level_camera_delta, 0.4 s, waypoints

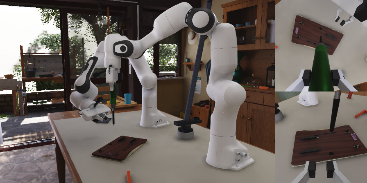R -202 343 1348, 76 38 -53, -57 1 -82, 18. L -137 154 1268, -3 100 0, 7 0 100, 33. Camera 487, 0 14 99, 100 1 0

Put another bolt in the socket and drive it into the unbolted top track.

R489517592517501520497 L517569527500501500467
